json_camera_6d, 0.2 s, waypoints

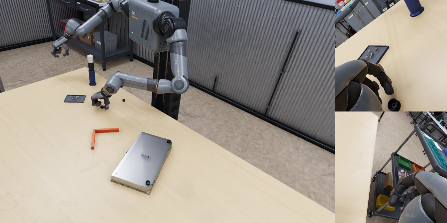R -722 -372 1661, -9 81 57, -90 18 -39, 15, tips 17 25 107, 26 68 109, 6 43 75, -13 41 67. L -390 -25 1444, -10 80 59, 89 34 -32, 15, tips 17 -25 107, 26 -68 109, 6 -44 75, -13 -41 66. Base. Camera 848, 9 -81 -57
{"right": {"position": [-0.722, -0.372, 1.661], "rotation": [0.419, 0.554, -0.719, -0.904, 0.176, -0.390], "gripper": 0.015, "thumb": [0.017, 0.025, 0.107], "index": [0.026, 0.068, 0.109], "middle": [0.006, 0.043, 0.075], "ring": [-0.013, 0.041, 0.067]}, "left": {"position": [-0.390, -0.025, 1.444], "rotation": [0.454, -0.491, 0.743, 0.886, 0.340, -0.316], "gripper": 0.015, "thumb": [0.017, -0.025, 0.107], "index": [0.026, -0.068, 0.109], "middle": [0.006, -0.044, 0.075], "ring": [-0.013, -0.041, 0.066]}, "base": [0.000, 0.000, 0.000]}

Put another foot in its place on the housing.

{"right": {"position": [-0.722, -0.372, 1.661], "rotation": [0.419, 0.555, -0.719, -0.904, 0.176, -0.390], "gripper": 0.015, "thumb": [0.017, 0.024, 0.107], "index": [0.026, 0.068, 0.109], "middle": [0.006, 0.043, 0.075], "ring": [-0.013, 0.041, 0.067]}, "left": {"position": [-0.391, -0.022, 1.447], "rotation": [0.454, -0.491, 0.744, 0.886, 0.340, -0.316], "gripper": 0.015, "thumb": [0.017, -0.025, 0.107], "index": [0.026, -0.068, 0.109], "middle": [0.006, -0.044, 0.074], "ring": [-0.013, -0.040, 0.066]}, "base": [0.000, 0.000, 0.000]}
